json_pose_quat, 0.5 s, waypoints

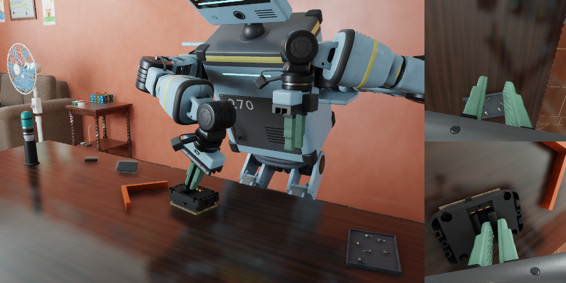R 483 19 61, -7 -42 -91, -15 -89 42, 9. L 449 281 197, 0 0 -100, -99 16 0, 24. Base. Camera 1237 604 414, -80 -55 -25, -57 82 -1
{"right": {"position": [0.483, 0.019, 0.061], "rotation": [0.217, 0.973, -0.081, -0.019], "gripper": 0.009}, "left": {"position": [0.449, 0.281, 0.197], "rotation": [0.003, 0.646, -0.763, 0.000], "gripper": 0.024}, "base": [0.000, 0.000, 0.000]}

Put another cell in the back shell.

{"right": {"position": [0.483, 0.019, 0.051], "rotation": [0.217, 0.973, -0.081, -0.018], "gripper": 0.000}, "left": {"position": [0.448, 0.281, 0.197], "rotation": [0.000, 0.646, -0.764, 0.001]}}
